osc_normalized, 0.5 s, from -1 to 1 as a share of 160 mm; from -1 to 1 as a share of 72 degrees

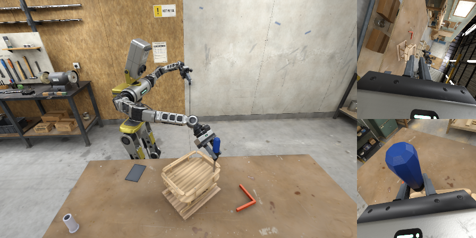R 719 -439 345, 70 -38 -61, -48 -88 0, 32. L 411 275 490, 59 -69 -42, 27 -32 91, 13. Base. Camera 739 -1111 944, -26 82 -51, 96 28 -4

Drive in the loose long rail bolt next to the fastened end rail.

[0.001, -0.002, 0.018, 0.000, 0.000, 0.000, 0.60, 0.000, 0.000, 0.000, 0.000, 0.000, 0.000, 0.76, 0.000, 0.000, 0.000]
